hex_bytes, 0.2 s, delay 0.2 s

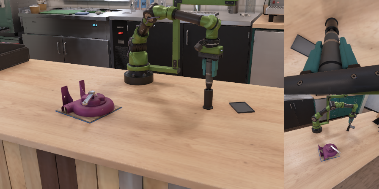R 289 446 1424, 0 100 0, -80 0 60, 33. Camera 614, -1 36 93, 100 2 0

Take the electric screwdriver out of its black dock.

8098066E4800800800FFF
